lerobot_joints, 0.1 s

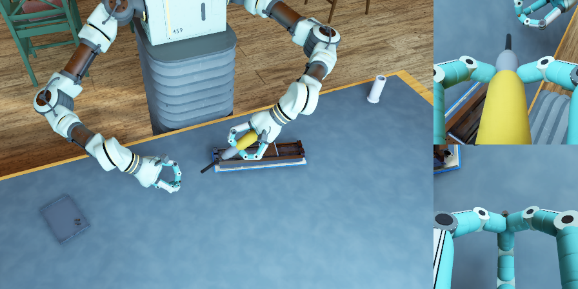R joints 41 50 -51 93 -100 66 -122, 520 -191 52, 20 71 -67, 61 -63 -49, 0, tips 0 -7 133, 7 4 132, -7 4 133. L joints 80 24 -82 74 -84 78 -85, 555 -14 181, -16 -69 -71, -17 -69 71, 24, tips 0 21 132, 17 -9 133, -17 -11 131. Torso joints 345. Base. Camera 1218 -331 986, -63 24 -73, 36 93 0
{"right_j1.pos": 41.0, "right_j2.pos": 50.4, "right_j3.pos": -50.9, "right_j4.pos": 92.6, "right_j5.pos": -99.7, "right_j6.pos": 66.0, "right_j7.pos": -121.6, "right_grip.pos": 0, "right_thumb_x.pos": 0.0, "right_thumb_y.pos": -7.4, "right_thumb_z.pos": 132.5, "right_index_x.pos": 7.4, "right_index_y.pos": 3.6, "right_index_z.pos": 132.5, "right_middle_x.pos": -6.9, "right_middle_y.pos": 4.2, "right_middle_z.pos": 132.7, "left_j1.pos": 79.6, "left_j2.pos": 24.3, "left_j3.pos": -81.6, "left_j4.pos": 74.0, "left_j5.pos": -84.0, "left_j6.pos": 78.1, "left_j7.pos": -84.8, "left_grip.pos": 17, "left_thumb_x.pos": 0.0, "left_thumb_y.pos": 21.0, "left_thumb_z.pos": 131.7, "left_index_x.pos": 17.1, "left_index_y.pos": -8.9, "left_index_z.pos": 132.5, "left_middle_x.pos": -17.2, "left_middle_y.pos": -11.1, "left_middle_z.pos": 131.3, "t1.pos": 344.7, "forward.pos": 0.0, "left.pos": 0.0, "turn_left.pos": 0.0}

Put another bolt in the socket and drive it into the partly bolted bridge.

{"right_j1.pos": 39.8, "right_j2.pos": 48.7, "right_j3.pos": -51.0, "right_j4.pos": 91.5, "right_j5.pos": -98.3, "right_j6.pos": 63.8, "right_j7.pos": -133.1, "right_grip.pos": 0, "right_thumb_x.pos": 0.0, "right_thumb_y.pos": -4.3, "right_thumb_z.pos": 129.8, "right_index_x.pos": 4.2, "right_index_y.pos": 0.3, "right_index_z.pos": 130.0, "right_middle_x.pos": -2.0, "right_middle_y.pos": 1.1, "right_middle_z.pos": 129.4, "left_j1.pos": 77.1, "left_j2.pos": 21.7, "left_j3.pos": -81.2, "left_j4.pos": 72.8, "left_j5.pos": -84.2, "left_j6.pos": 75.1, "left_j7.pos": -84.6, "left_grip.pos": 7, "left_thumb_x.pos": 1.0, "left_thumb_y.pos": 5.8, "left_thumb_z.pos": 120.7, "left_index_x.pos": -1.6, "left_index_y.pos": 5.2, "left_index_z.pos": 114.6, "left_middle_x.pos": -4.1, "left_middle_y.pos": -2.7, "left_middle_z.pos": 121.8, "t1.pos": 344.8, "forward.pos": 0.0, "left.pos": -0.1, "turn_left.pos": 0.0}
